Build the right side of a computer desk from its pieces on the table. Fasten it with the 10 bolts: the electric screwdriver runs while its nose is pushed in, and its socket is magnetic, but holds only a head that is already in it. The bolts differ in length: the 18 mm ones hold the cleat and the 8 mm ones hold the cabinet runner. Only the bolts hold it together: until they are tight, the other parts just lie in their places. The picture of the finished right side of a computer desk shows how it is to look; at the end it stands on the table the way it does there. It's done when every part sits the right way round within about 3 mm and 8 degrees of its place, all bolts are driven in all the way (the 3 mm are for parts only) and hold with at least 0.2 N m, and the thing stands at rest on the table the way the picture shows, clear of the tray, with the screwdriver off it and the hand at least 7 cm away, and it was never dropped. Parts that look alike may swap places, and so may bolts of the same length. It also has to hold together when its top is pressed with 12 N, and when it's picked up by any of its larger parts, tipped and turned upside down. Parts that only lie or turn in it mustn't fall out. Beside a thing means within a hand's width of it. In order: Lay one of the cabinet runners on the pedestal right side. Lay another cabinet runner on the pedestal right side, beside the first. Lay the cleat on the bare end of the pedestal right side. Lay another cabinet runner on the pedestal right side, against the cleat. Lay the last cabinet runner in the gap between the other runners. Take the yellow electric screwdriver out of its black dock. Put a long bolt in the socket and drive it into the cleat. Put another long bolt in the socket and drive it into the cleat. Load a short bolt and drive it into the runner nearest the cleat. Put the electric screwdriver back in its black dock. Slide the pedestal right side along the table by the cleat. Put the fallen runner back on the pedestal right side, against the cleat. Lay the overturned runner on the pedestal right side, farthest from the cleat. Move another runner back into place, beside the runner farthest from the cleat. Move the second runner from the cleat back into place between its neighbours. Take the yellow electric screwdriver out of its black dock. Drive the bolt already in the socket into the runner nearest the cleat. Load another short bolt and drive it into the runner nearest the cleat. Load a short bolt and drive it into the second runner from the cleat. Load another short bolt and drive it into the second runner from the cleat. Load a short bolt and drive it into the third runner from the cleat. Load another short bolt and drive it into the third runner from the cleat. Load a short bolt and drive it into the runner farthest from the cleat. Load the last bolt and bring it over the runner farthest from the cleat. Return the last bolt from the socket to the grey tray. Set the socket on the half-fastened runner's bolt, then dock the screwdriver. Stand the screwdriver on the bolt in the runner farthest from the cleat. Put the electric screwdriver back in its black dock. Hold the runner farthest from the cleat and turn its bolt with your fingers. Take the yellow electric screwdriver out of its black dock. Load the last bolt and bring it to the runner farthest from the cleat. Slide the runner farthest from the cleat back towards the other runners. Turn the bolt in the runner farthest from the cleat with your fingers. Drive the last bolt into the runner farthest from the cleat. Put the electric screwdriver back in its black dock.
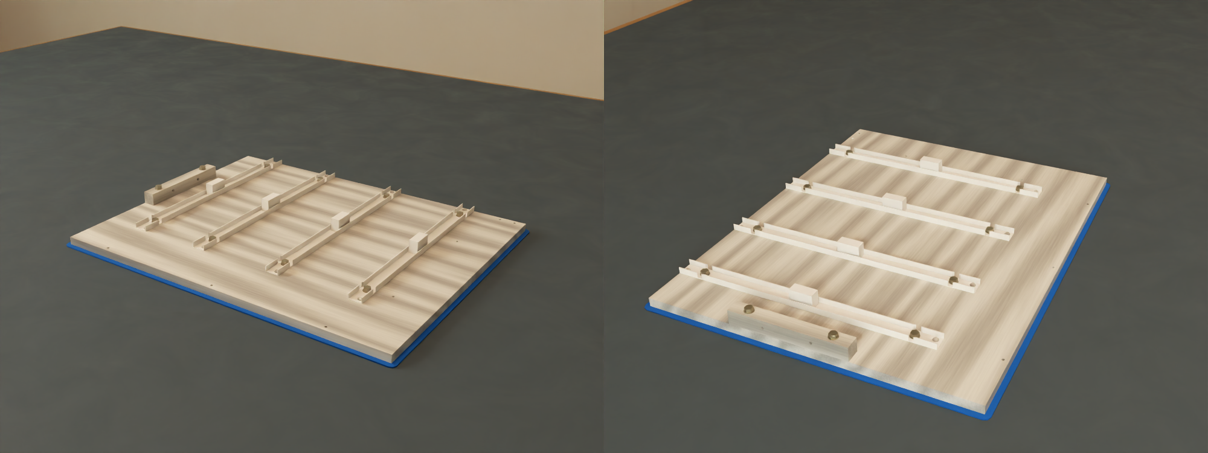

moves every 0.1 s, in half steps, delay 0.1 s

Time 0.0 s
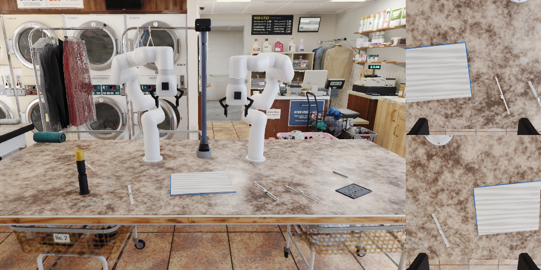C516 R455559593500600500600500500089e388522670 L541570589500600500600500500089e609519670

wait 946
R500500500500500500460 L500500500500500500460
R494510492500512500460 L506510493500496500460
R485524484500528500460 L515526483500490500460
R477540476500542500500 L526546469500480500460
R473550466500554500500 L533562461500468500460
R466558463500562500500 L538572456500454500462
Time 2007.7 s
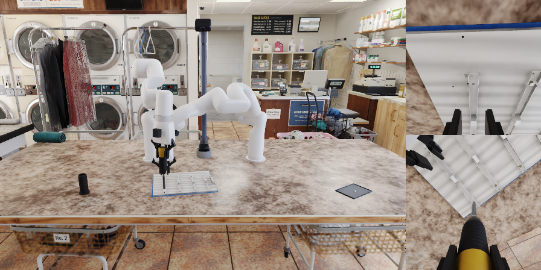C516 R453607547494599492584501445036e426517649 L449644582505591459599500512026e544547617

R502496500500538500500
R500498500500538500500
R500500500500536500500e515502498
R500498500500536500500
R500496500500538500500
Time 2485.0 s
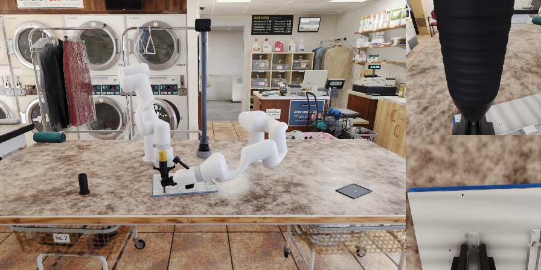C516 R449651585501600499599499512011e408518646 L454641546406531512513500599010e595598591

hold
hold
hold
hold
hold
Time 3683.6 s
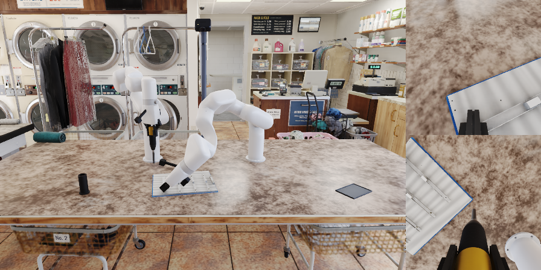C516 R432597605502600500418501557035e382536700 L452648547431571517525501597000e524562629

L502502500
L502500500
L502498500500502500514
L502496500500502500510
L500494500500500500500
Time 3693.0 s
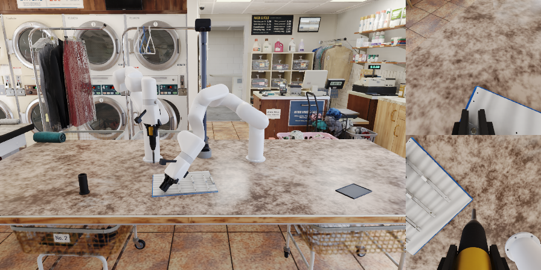C516 R432597605502600500418501557035e382536700 L453648546441571461445500584010e518556652

hold
hold
hold
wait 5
L500500500500502500490
L500500500500504500500
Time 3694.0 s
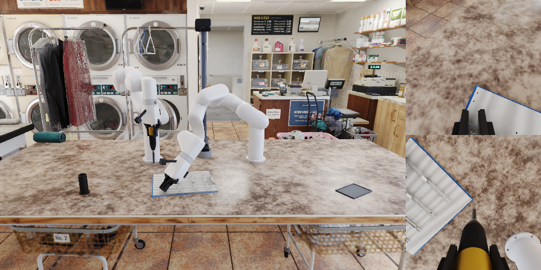C516 R432597605502600500418501557035e382536700 L453648546441571461446500584010e518556652

L502500499500508500500e505494489
L500502498500510500500
L500504500
L500506502500504500500
L502504499
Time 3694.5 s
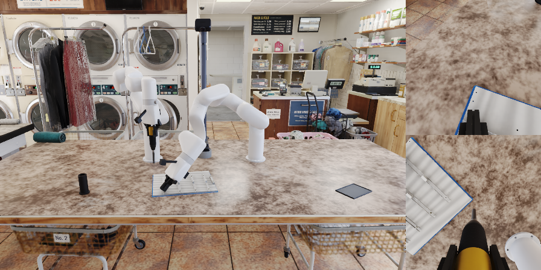C516 R432597605502600500418501557035e382536700 L453648546439571465451500587000e519556651

L502506499
L500508500500506500500
L502508500500522500500
L502508500500534498500
L502508500500536498500
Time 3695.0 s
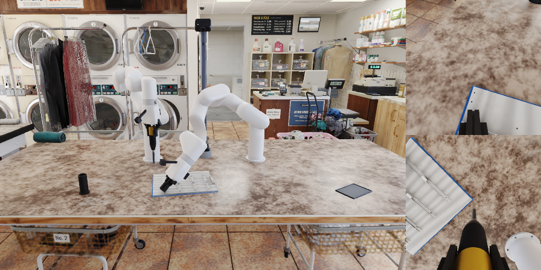C516 R432597605502600500418501557035e382536700 L453648546436570469458501591000e519556649

L501508502502536499500
L501508502502538500500e510506459
L501508502500538500500
L501508502500538500500
L501508502500538498500
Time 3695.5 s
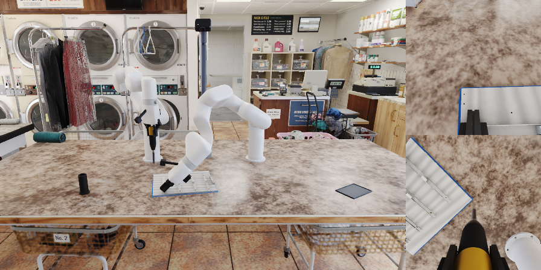C516 R432597605502600500418501557035e382536700 L453648546429570493490501600000e521557640

L501508502500538498500
L501508504500530498500
L503508503502516500500
L501506502
L501502502
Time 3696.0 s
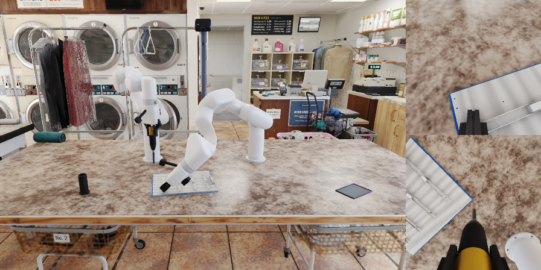C516 R432597605502600500418501557035e382536700 L453648546430570513519501598000e523561631

L500500502500500498500
L500498502
L500496502500500500514
L500496502500500500510
L498496500500494500500
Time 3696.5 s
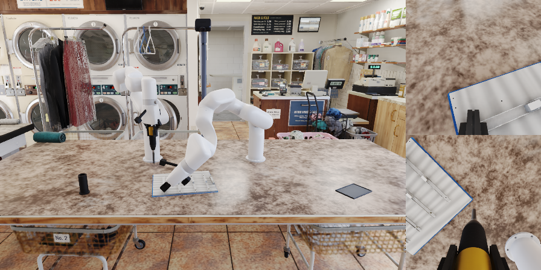C516 R432597605502600500418501557035e382536700 L453648547431571513519500598000e523561632

L498498500500478500500
L498498500500468500500
L498498501500464500500
L502500499498462500500e495478538
L500500500498462500500
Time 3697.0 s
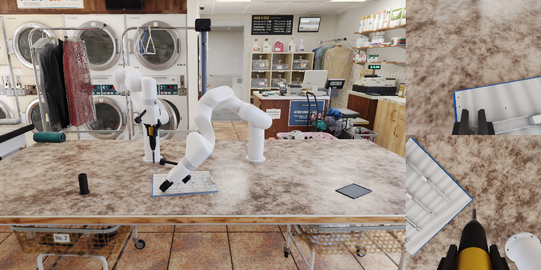C516 R432597605502600500418501557035e382536700 L453647547429571499498500600010e521558638

L500500500500462500500
L498502501500462500500
L500502498500462500500
L498502501500464500500
L500500500499470498500
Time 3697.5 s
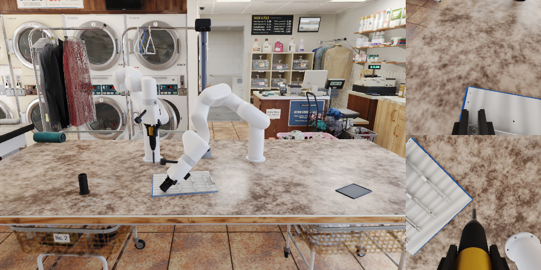C516 R432597605502600500418501557035e382536700 L453647546434571475464499593010e520555648

L500502502499484498500
L500500498
hold
hold
hold
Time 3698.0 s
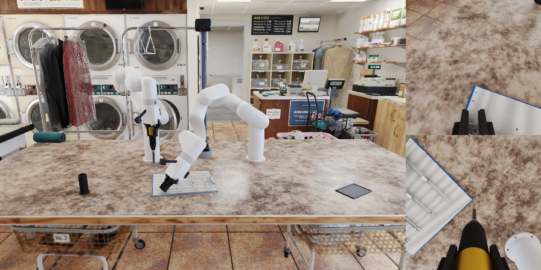C516 R432597605502600500418501557035e382536700 L453647546439571465451500587010e518556651

hold
hold
hold
hold
L500500500500500500490
hold
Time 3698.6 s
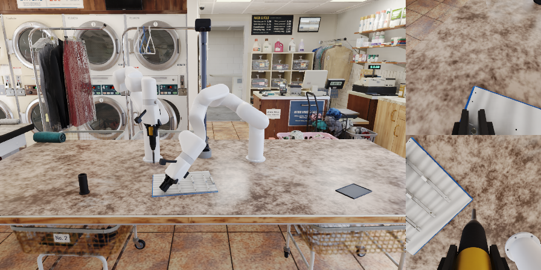C516 R432597605502600500418501557035e382536700 L453647546439571465451501587010e518556651

L500502500
hold
L500504500
L500504500
L502506500
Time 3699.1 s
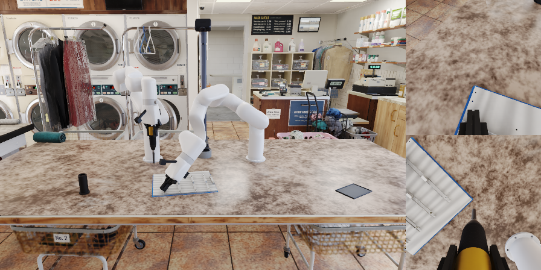C516 R432597605502600500418501557035e382536700 L453648546439571465451501587000e518556651

L502506500
L502508500500508500500
L502508500500522500500e508496477
L502508500500532500500
L502508500502536499500
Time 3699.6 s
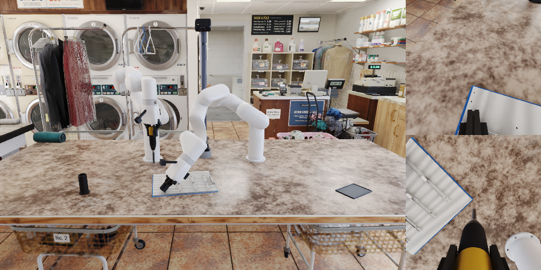C516 R432597605502600500418501557035e382536700 L453648546436571469458501591000e519556649

L501508502502538499500
L501508502500538500500
L501508502500538500500
L501508502500538498500
L501508502502538499500
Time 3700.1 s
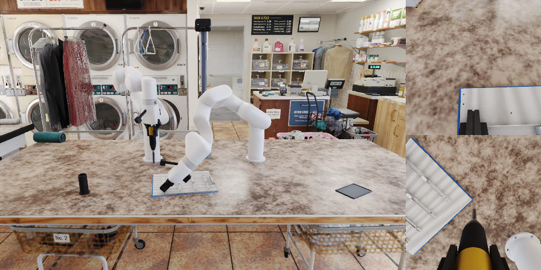C516 R432597605502600500418501557035e382536700 L453648546429571495494501600000e521558639

L503508503502538500500
L503508503500530500500
L504506501500516498500
hold
L502502500
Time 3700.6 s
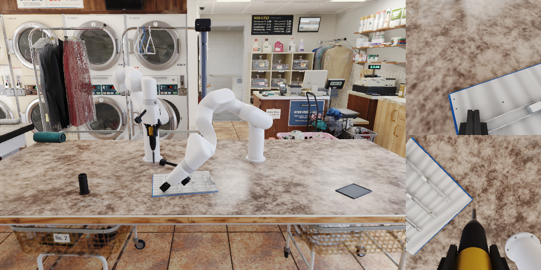C516 R432597605502600500418501557035e382536700 L453648546431571513519500598000e522562632

L502500500
L502498500
L500496500500500500510
hold
L498496500500492500500
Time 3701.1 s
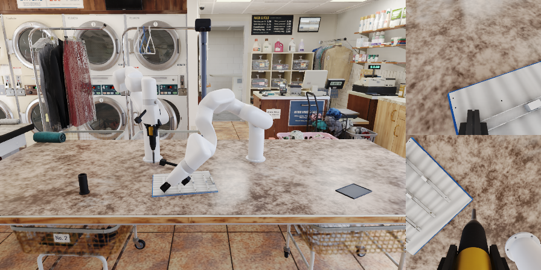C516 R432597605502600500418501557035e382536700 L453648547431571513519500598000e522562632

L500498500500478500500e498480522
L500498502500468500500
L500500500500464500500
L498500500500462500500
L500500498500462500500
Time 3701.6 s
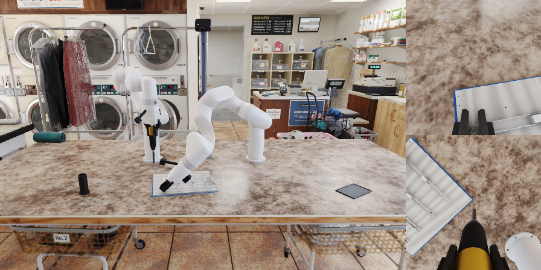C516 R432597605502600500418501557035e382536700 L453647546430571496495500600010e521557640

L500500500498462500500
L500500498498462500500
L498500501500464500500e495496530
L500502500500464500500
L500500500498470500500
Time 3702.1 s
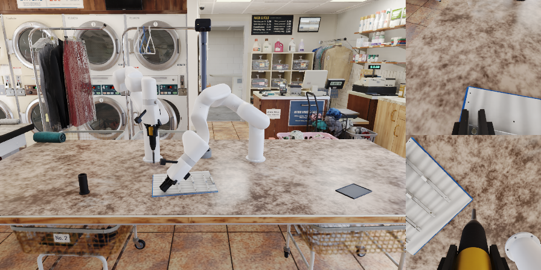C516 R432597605502600500418501557035e382536700 L453647546434571474463500593010e520555648

L500502502
hold
hold
L498500501500500500500
hold
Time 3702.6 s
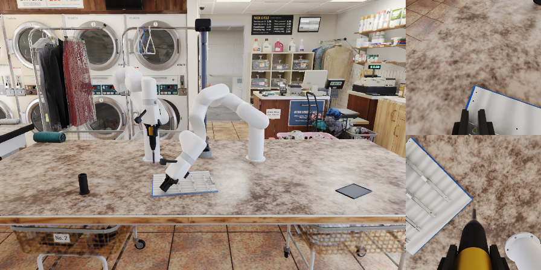C516 R432597605502600500418501557035e382536700 L453647546438571465451500587010e519556651

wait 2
L500500500500500500490
L500502500
hold
L500502500
L500502500
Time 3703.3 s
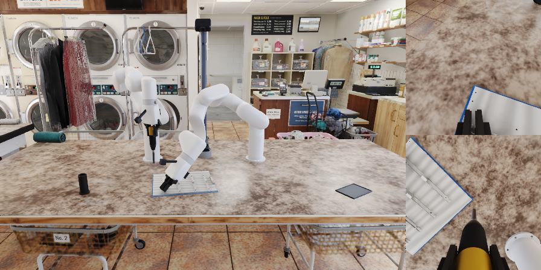C516 R432597605502600500418501557035e382536700 L453648546439571465451500587000e518556651

L500504500
L500506500
L500506500
L502508500500502500500
L502508500500516500500
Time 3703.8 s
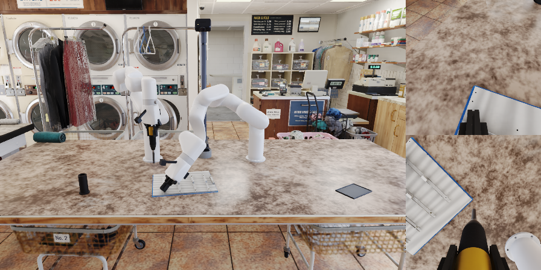C516 R432597605502600500418501557035e382536700 L453648546438571465451500587000e518557651

L502508500500530498500
L502508500502536499500
L501508502502538499500
L501508502500538500500e510504461
L501508502500538500500
